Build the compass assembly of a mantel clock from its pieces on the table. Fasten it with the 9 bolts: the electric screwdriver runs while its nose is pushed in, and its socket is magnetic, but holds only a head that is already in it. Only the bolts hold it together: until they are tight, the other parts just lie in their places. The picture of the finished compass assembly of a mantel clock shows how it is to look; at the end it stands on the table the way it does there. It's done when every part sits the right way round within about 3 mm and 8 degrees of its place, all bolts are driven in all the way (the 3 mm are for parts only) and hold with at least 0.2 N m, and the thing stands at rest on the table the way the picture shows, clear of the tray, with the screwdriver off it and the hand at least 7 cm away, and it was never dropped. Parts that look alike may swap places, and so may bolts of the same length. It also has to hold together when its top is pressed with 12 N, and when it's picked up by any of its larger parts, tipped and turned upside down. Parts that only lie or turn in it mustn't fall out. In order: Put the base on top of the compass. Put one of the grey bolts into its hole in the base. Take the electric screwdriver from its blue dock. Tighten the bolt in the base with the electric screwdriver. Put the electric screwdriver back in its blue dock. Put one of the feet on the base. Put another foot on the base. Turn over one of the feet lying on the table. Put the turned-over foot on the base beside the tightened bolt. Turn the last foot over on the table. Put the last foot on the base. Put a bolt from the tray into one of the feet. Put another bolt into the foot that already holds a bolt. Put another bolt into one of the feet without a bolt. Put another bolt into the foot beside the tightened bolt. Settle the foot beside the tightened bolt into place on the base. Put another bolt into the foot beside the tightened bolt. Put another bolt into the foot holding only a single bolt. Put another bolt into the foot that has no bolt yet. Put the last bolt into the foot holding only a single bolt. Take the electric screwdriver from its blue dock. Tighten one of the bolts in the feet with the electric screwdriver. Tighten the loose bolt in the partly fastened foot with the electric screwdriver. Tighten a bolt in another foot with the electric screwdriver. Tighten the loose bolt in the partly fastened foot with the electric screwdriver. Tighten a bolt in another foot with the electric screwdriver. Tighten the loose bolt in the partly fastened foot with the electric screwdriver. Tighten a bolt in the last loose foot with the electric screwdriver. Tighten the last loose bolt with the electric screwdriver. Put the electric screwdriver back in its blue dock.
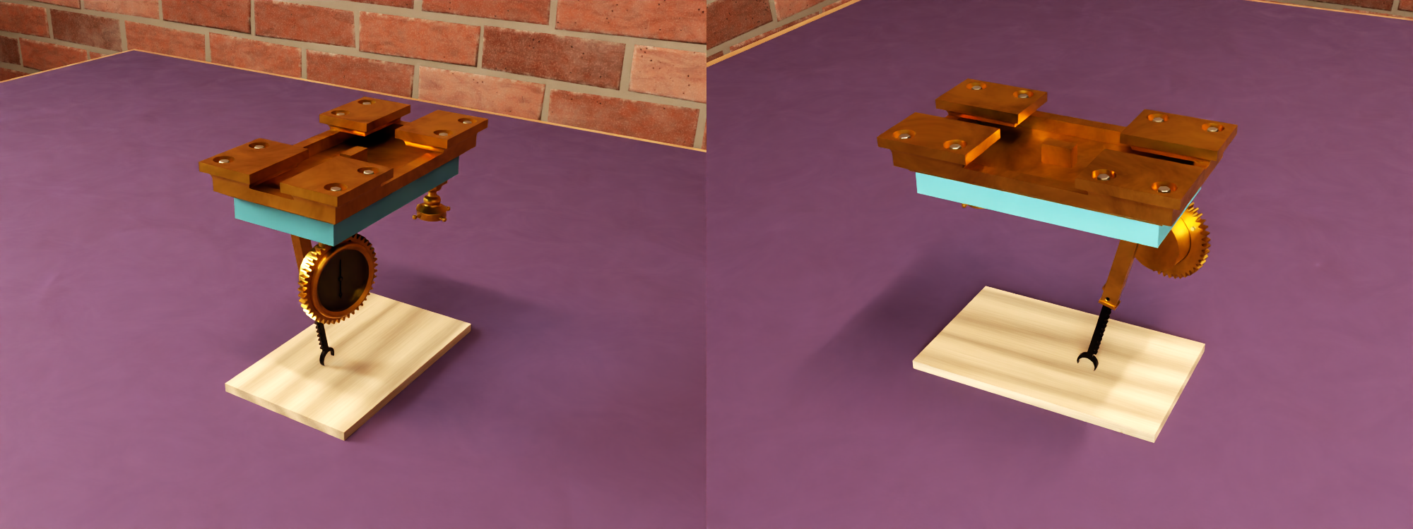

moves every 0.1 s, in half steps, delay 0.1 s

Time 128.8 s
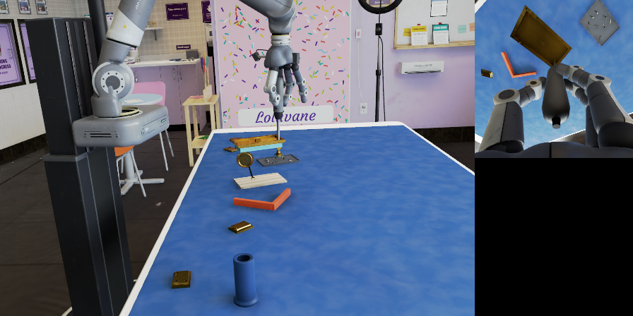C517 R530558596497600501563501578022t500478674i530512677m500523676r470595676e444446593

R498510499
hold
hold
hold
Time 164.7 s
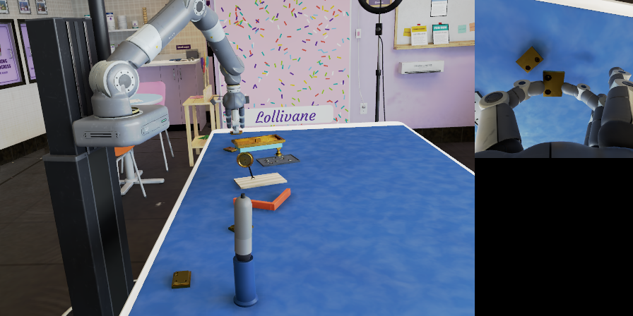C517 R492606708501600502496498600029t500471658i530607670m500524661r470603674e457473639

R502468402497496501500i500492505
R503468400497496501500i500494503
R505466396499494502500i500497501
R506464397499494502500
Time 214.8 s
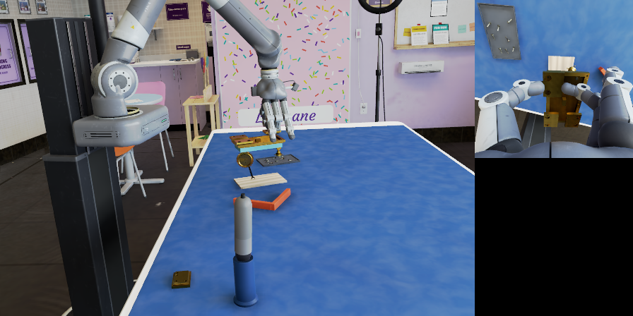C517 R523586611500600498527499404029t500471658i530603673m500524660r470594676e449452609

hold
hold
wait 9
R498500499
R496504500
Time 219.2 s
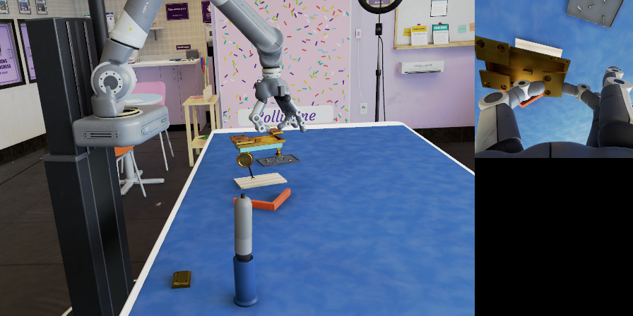C517 R525583602501600501583499556029t500471658i530603673m500524660r470594676e451449589

R503498488499430502500
R503498488499428502500
R503500488500428500500
R501500487500430500500
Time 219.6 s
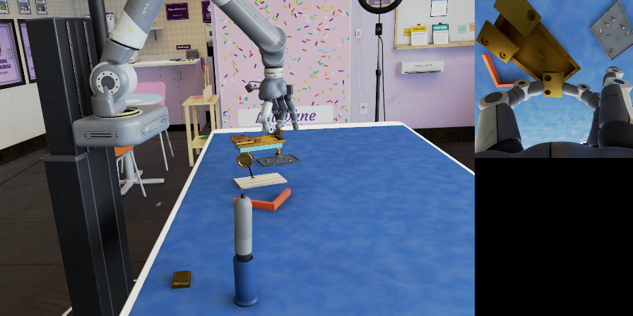C517 R526583600500600501541499591029t500471658i530603673m500524660r470594676e452450585

R501498487498430499500
R502500490498432499500
R502502492500438500500
R502506492500456500500
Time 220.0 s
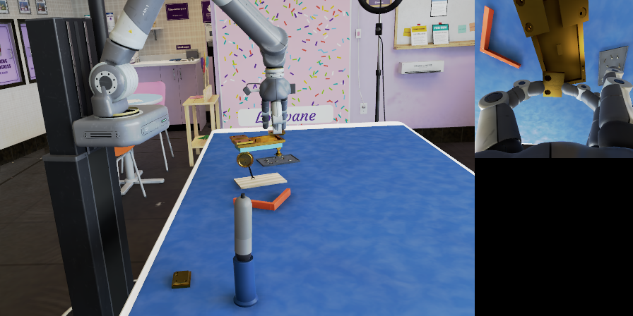C517 R526583597500600500489500599029t500471658i530603673m500524660r470594676e453451580

R500514496500480500500
R498514499500494500500
hold
hold
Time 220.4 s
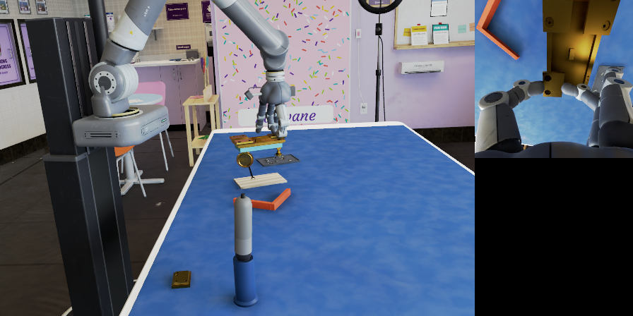C517 R526586597500600500473500596029t500471658i530603673m500524660r470594676e455452579

hold
hold
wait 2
Rm500490496
hold
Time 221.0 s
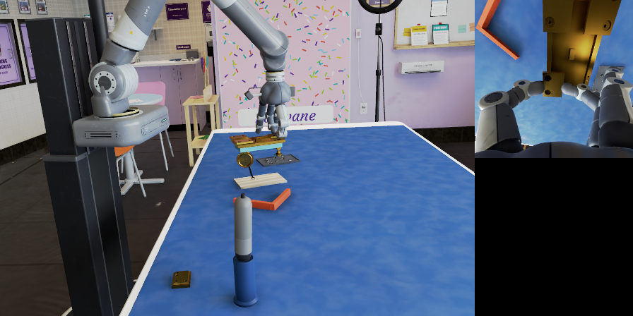C517 R526586597500600500474500596029t500471658i530603673m500524660r470594676e454452579

hold
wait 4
R500500500
R500502500501500498500
R502506501502500496500
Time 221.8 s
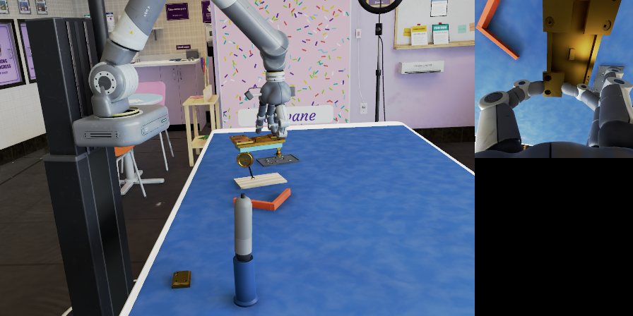C517 R526586597500600500474500596029t500471658i530603673m500524660r470594676e454452579

R502508501502500496500
R502506501
R500504500
hold
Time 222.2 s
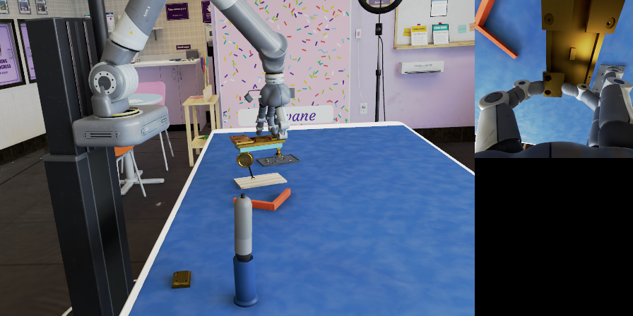C517 R527587597502600501474500596029t500471658i530603673m500524660r470594676e455452579

hold
hold
hold
hold
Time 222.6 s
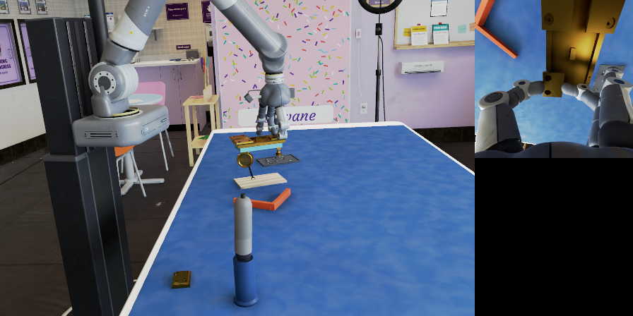C517 R527587597502600501474500596029t500471658i530603673m500524660r470594676e455452579

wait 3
Rt500504498i500503498m500493497
R500502500502500501500t500501500i500501500m500498500
R498500499506500501500t500499500m500501500
R498498499508500502500t500497500m500503500
R501498498508498502500
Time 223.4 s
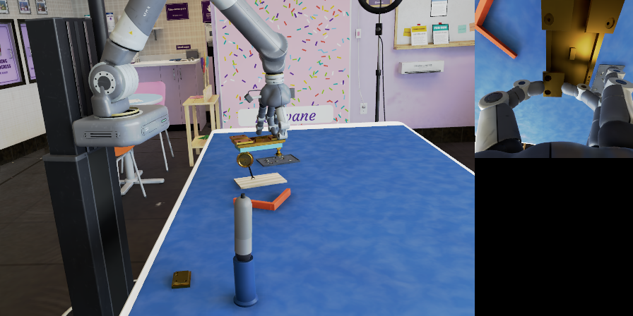C517 R526587597502600504474497596030t500471658i530603673m500524660r470594676e454452577

R501498498t500498500i500507495m500504500r500510495
R500498500502500501500i500514490r500519489
Rt500501500r500520489
Ri500514490r500519487
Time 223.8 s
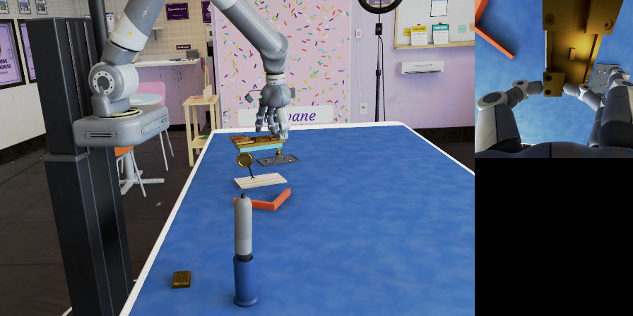C517 R527587597501600507473494596036t500469658i530612667m500528660r470606670e455452576

Ri500510492r500513491
Rr500509493
hold
Ri500502498r500502498
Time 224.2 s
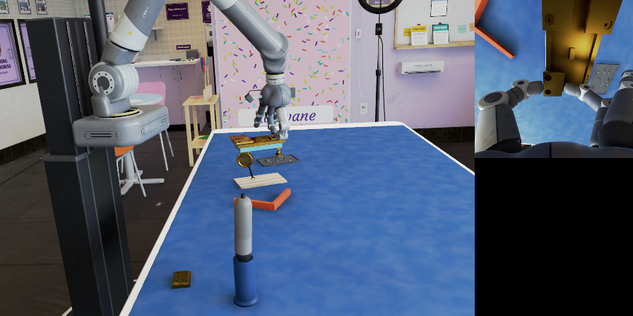C517 R527587597501600507473494596035t500470658i530624658m500528660r470624658e455452576

hold
Rr500502498
hold
Rr500504496
hold
hold
hold
Rr500504496
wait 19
R500494500
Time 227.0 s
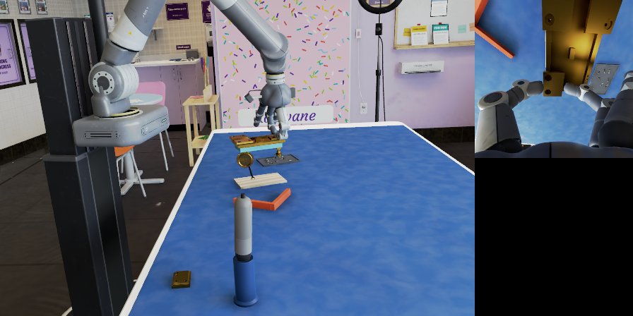C517 R527587597501600507473494596035t500470658i530625657m500528660r470622660e455452576

R500482500
R498462499e478486510
R498444499
R497438496500504500500
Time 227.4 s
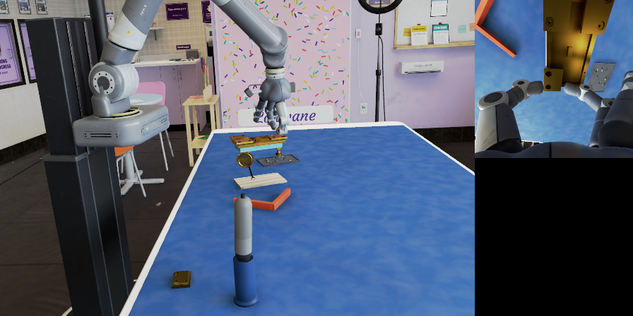C517 R526577597502600507473494596035t500470658i530625657m500528660r470622660e450449577

R496440489499512502500
R489460471501528503500
R479486446502548501500
R470508428500564500500
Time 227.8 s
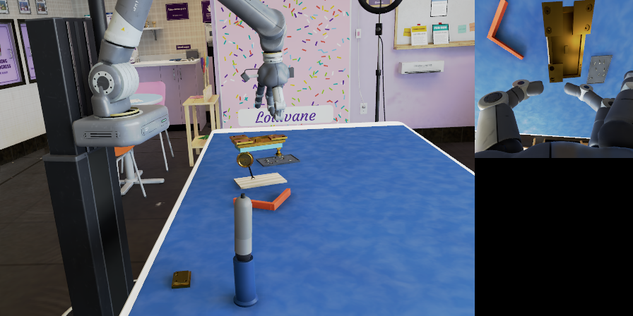C517 R524570590503600507495493600035t500470658i530625657m500528660r470622660e442445578

R469520419499574502500t500499500
R469528419499576502500
R467532420500576500500
R463528419500576500500
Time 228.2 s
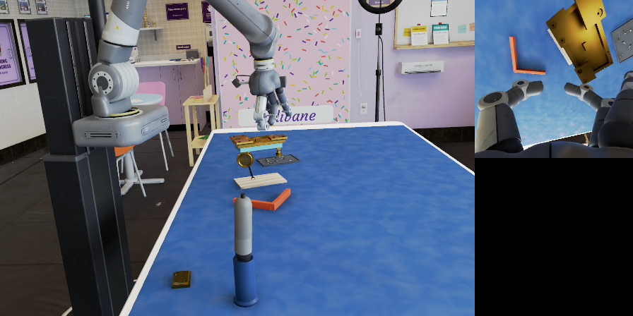C517 R516577570506600504557493582036t500469658i530625657m500528660r470622660e438444576

R464524417499576502500
R463524419499576502500
R460524420498576499500
R459524417498576499500
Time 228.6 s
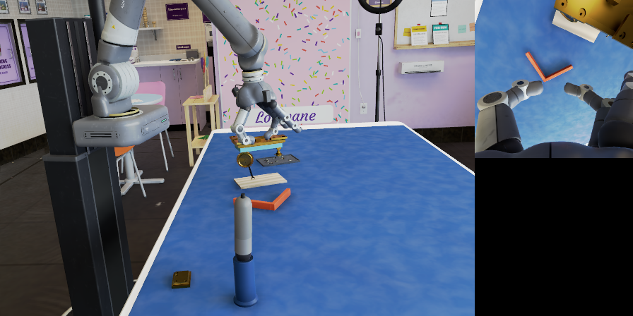C517 R508582554507600501590494542036t500469658i530625657m500528660r470622660e437443574

R463524414499576502500
R465526415499576502500
R465526419500576500500
R462526420500576500500
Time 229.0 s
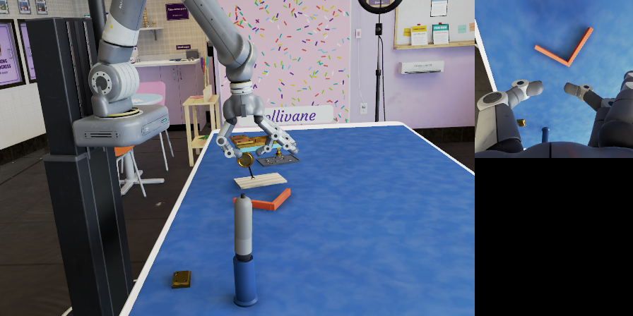C517 R500587535505600498599494484036t500469658i530625657m500528660r470622660e439445570

R466526418497576501500
R467526416499576502500m500501500
R466524413500574500500
R464524412498576499500
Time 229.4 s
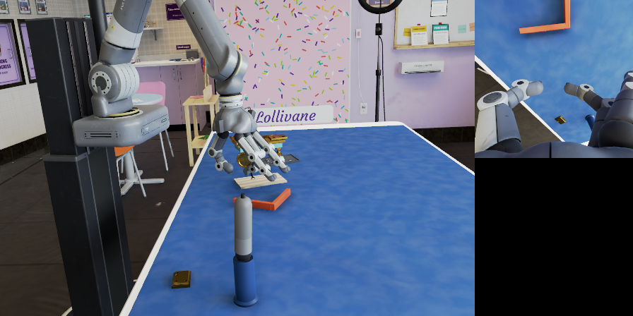C517 R492593516503600496573495431037t500469658i530625657m500529660r470622660e445449565

R465524415498576499500
R466522418500576500500
R464522417500576500500t500499500
R464522417498576499500
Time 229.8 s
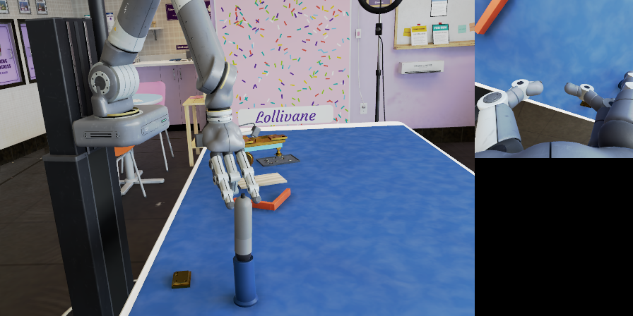C517 R484598498500600496521496402037t500469658i530625657m500529660r470622660e452455558

R467524416497574501500
R468524417497574501500
R467524416498576499500
R464524417498576499500e536552462
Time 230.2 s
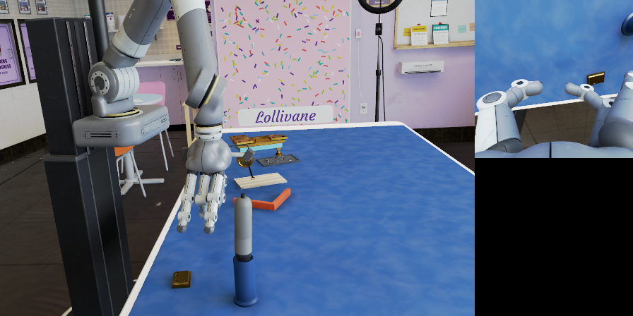C517 R477604479497600496463495407037t500468658i530625657m500529660r470622660e461465549

R463526419498576499500
R467526420498574499500t500499500m500501500
R465526419498574499500
R467524420498576499500
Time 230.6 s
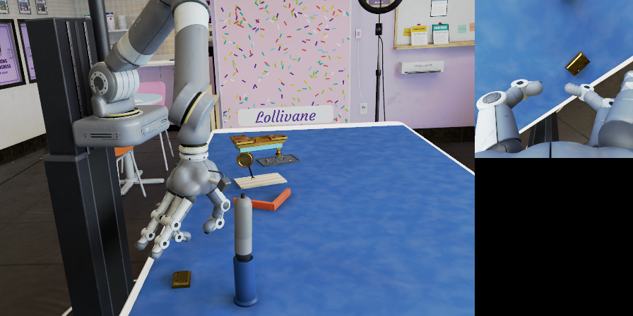C517 R468610459495600499413495450039t500468658i530625657m500530660r470622660e467478539

R470524418498576499500
R474528428498564499500
R479534446498546499500
R486534469498526499500
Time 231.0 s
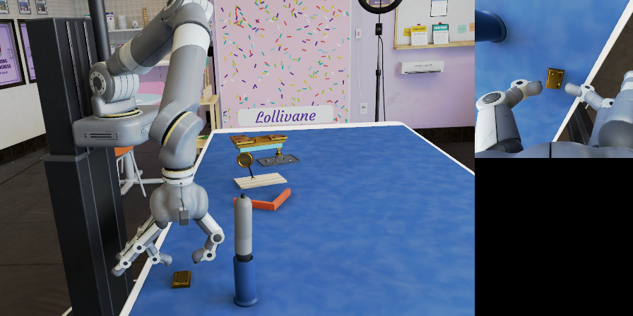C517 R463617444495600501400495492039t500468658i530625657m500530660r470622660e470493528

R494530489498510499500
R500520500
hold
R502500501
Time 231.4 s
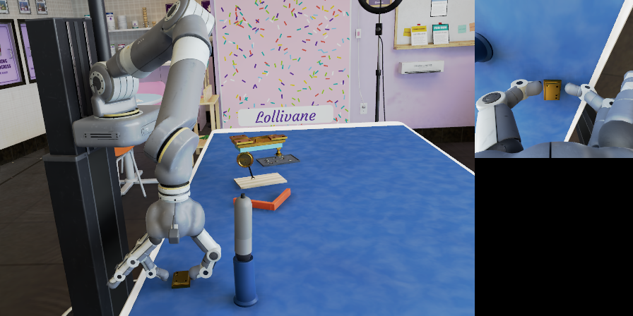C517 R463620444495600501400496494039t500468658i530625657m500530660r470622660e470497526

hold
hold
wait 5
R499504502
R499510502
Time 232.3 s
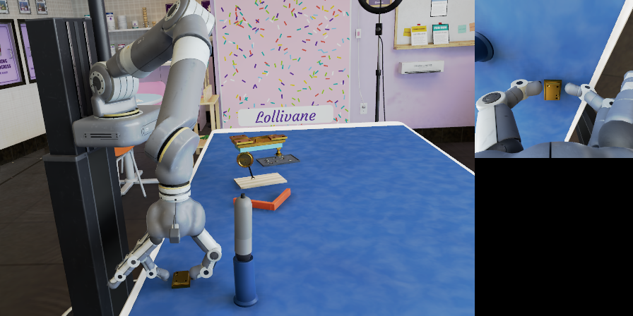C517 R463621444496600501400496494039t500468658i530625657m500530660r470622660e470497526

R498516504
R498518504
R498518504
R498516504
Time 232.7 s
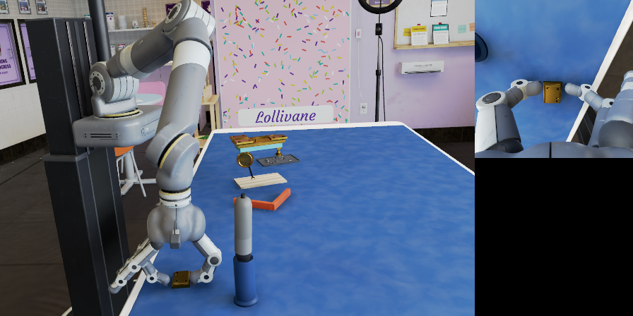C517 R463624445495600501400496494039t500468658i530625657m500530660r470622660e470499525

R498510504
R499504502
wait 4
R501500498
hold
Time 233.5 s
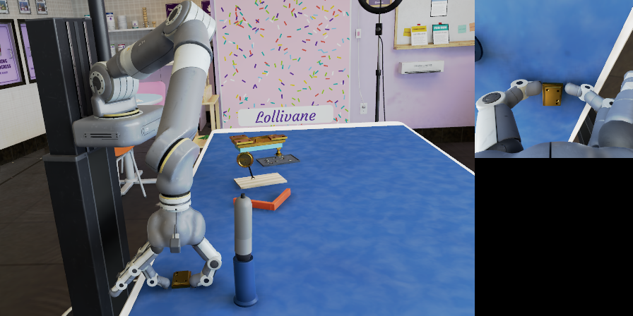C517 R463626445496600501400496494039t500468658i530625657m500530660r470622660e470499525

R501500498
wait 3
Rt500505500m500494499r500503497
hold
Rt500505500m500495500
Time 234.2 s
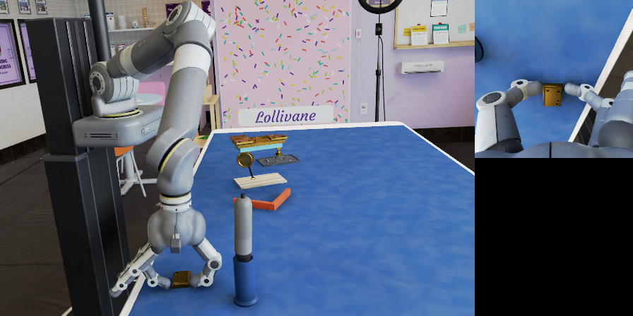C517 R463626445496600501400496494033t500470658i530625657m500527660r470621660e471499525

Rt500499500m500495500
Rt500499499i500499501m500498499r500503497
Rt500501499i500493506m500496498r500499501
Rr500496503
Rt500503499i500493506m500496498r500494505
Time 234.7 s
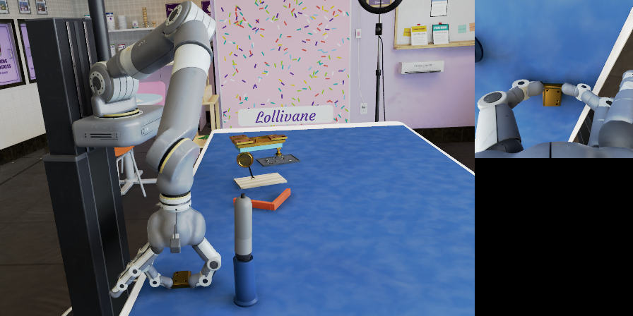C517 R463626445495600501400496494030t500471657i530620661m500524659r470619662e470499525

Ri500492506r500494505
Rt500503499i500492506r500493505
Ri500492506m500495499r500496503
Ri500492505r500497502
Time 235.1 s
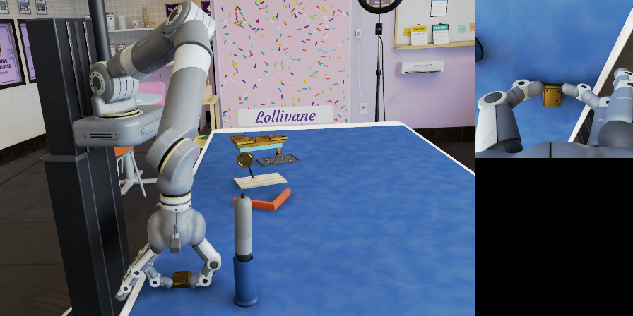C517 R463626445496600501400496494030t500471657i530612667m500524659r470611668e470499525

Rr500497502
Rr500498501
R500500500i500496502m500495498r500498501
R500496500i500495503r500498501
R499490502r500496502
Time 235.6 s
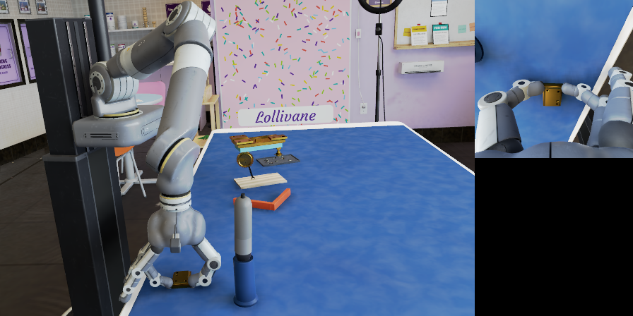C517 R463625445495600501400495494030t500471657i530605671m500524660r470609670e471499525

R500484504t500504499i500496502r500496502
R499480506r500496502
R498476508r500496502
R498474510i500499500r500496502
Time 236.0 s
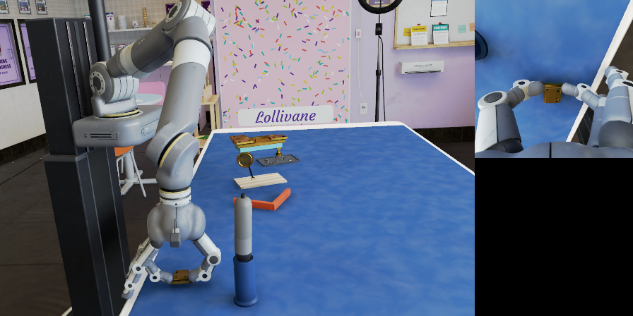C517 R463622446496600501400496494030t500471658i530600674m500524660r470604672e470496527

R500474513m500494498
R500478520
R498480523
R498484528
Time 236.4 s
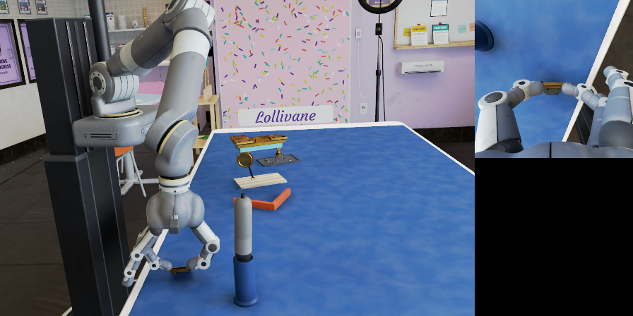C517 R462617449496600500400496494029t500471658i530599674m500524660r470601673e470491531

R499488530
R500492533
R500496533
R498500532
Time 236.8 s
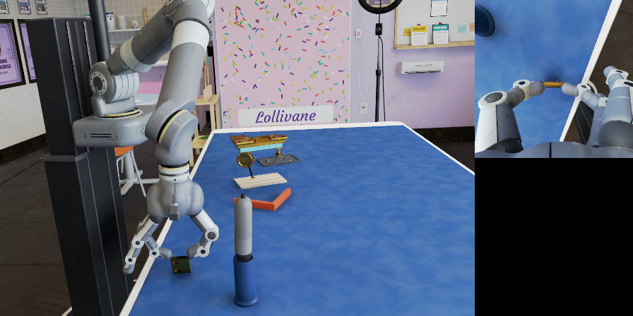C517 R462613457496600500400496494030t500471658i530599674m500524660r470601674e471486536

R496504531
R496508531
R496512531
R497516530
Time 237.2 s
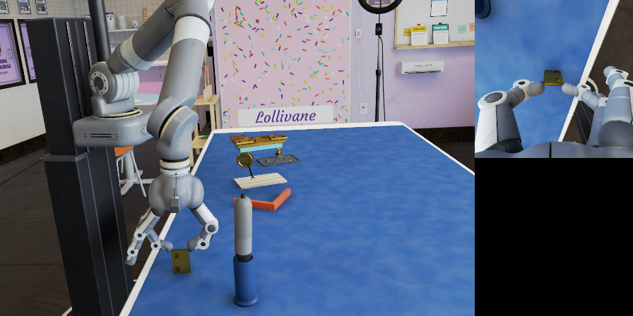C517 R461614463496600500400496494030t500471658i530599674m500524660r470601674e471482540

R498520528
R500524524
R501526522
R500526520
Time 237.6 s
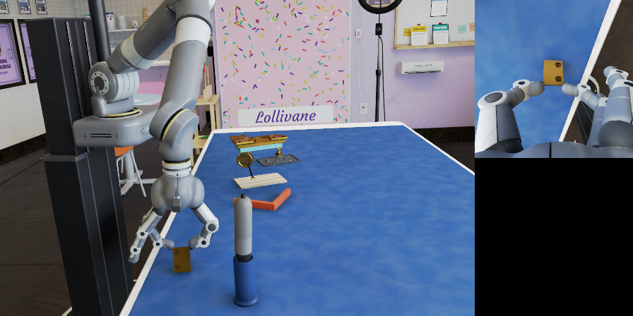C517 R461617469496600500400496494030t500471658i530599674m500524660r470601674e472482542

R499526517m500494498
R499524511
R499520506
R500516504t500503499
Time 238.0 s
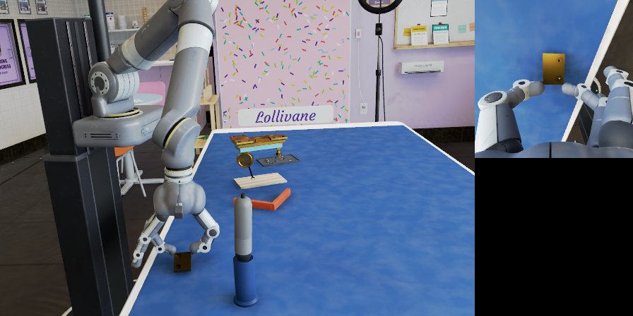C517 R461623472495600501400496494029t500471658i530599674m500524660r470601674e473484541

R501514503m500494497
R501508503
hold
hold
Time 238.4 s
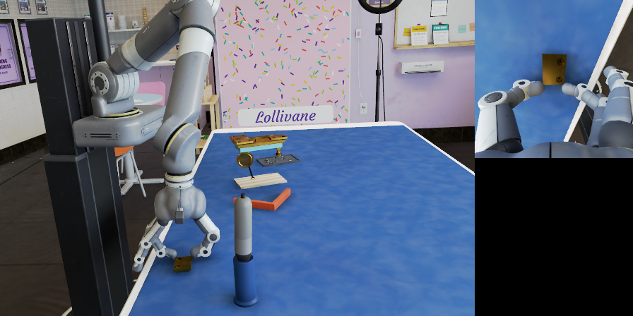C517 R461624473496600500400496494030t500471657i530599674m500525660r470601674e474485541

hold
R499504502m500495498
Rt500501500m500498499
Rt500499500m500501500
Rt500498500m500502500
Rt500496500m500504500
R500502500t500495500m500505500
hold
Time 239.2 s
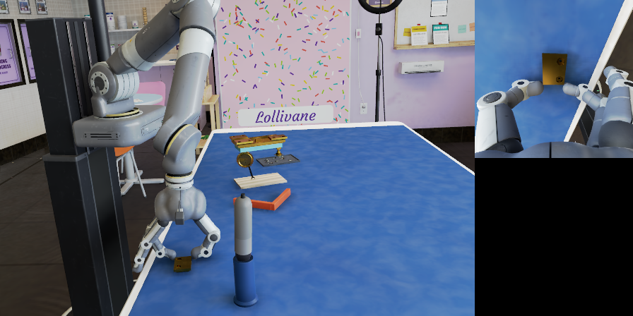C517 R461625473495600501400496494036t500468658i530600674m500528660r470601674e474485541

Rt500499500i500509495r500509495
hold
Ri500513493m500501500r500513492
Ri500513492r500513491
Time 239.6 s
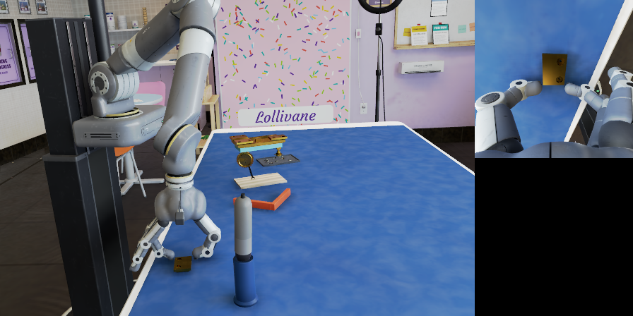C517 R461625473495600501400496494040t500467657i530611667m500530660r470611667e474485541

Ri500513491r500512491
Ri500509492r500510492
Ri500506494
Ri500504496r500504496
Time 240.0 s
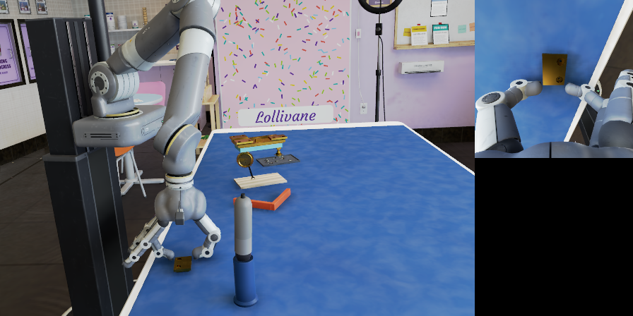C517 R461625473495600501400496494040t500467657i530619662m500531660r470623659e474485541

Ri500503497
Ri500503497
Rr500501499
Ri500503497
Ri500504497
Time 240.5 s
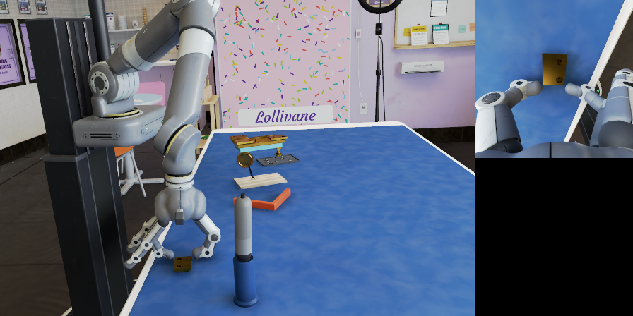C517 R461625473495600501400496494040t500467657i530617664m500531660r470624657e474485541

hold
hold
Ri500505496
Ri500505496
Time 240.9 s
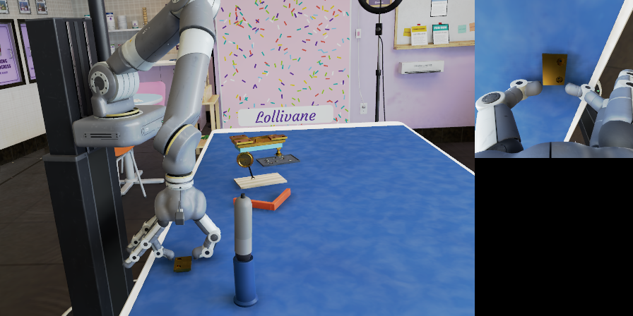C517 R461625473495600501400496494040t500467657i530621661m500531660r470624657e474485541

Ri500504496
hold
R500486500i500503497
R500470500500498500500
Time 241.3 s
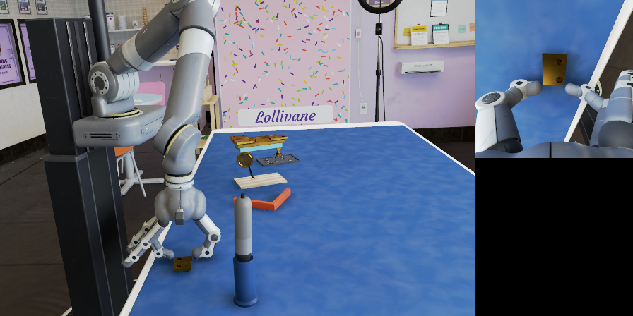C517 R461624473495600501400496494040t500467657i530621660m500531660r470624657e473484541

R501466498500480500500
R502474496500456500500
R498486495500440500500
R498494495500432500500
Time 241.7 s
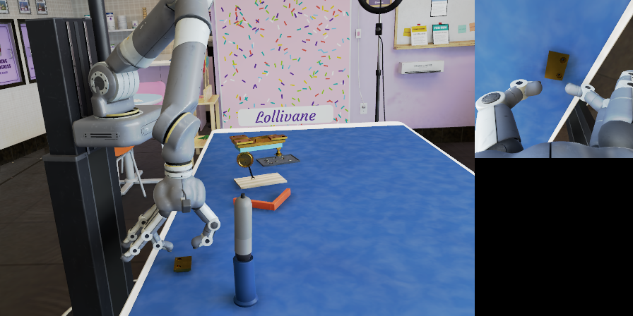C517 R461618472496600499406496465040t500467657i530623659m500531660r470624657e469478542

R500496496501428498500
R503498495503428499500
R501496494500428500500
R502496496500428500500
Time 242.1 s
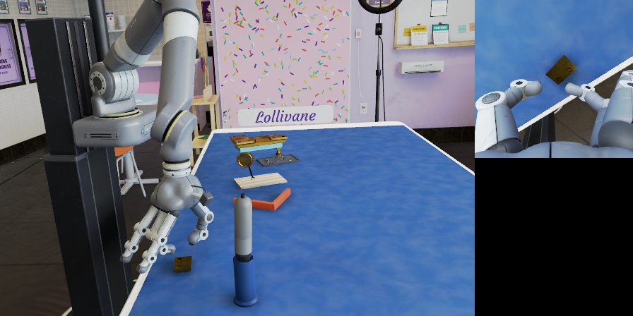C517 R461618471497600497440496420040t500467657i530623659m500531660r470624657e461473537

R502496496501428498500
R500496496503430499500
R499496493502430501500
R501496494500428500500
